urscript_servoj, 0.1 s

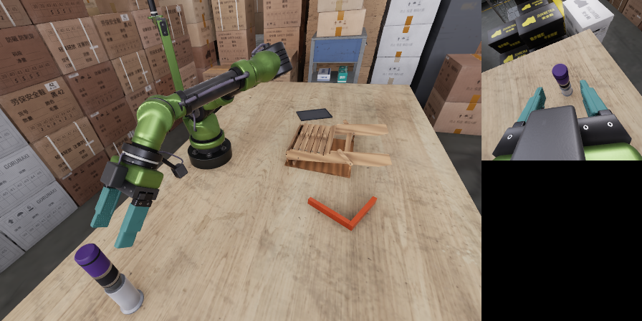R joints 49 62 -98 117 72 48 -42, -273 -405 198, -62 -40 -68, -53 85 -2, 70. Camera -134 -724 504, 27 76 -60, 91 -40 -10
servoj([0.8550, 1.0897, -1.7160, 2.0470, 1.2541, 0.8303, -0.7382])
rq_move(64)

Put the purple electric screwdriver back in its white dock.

servoj([0.8499, 1.0869, -1.7229, 2.0487, 1.2441, 0.8332, -0.7340])
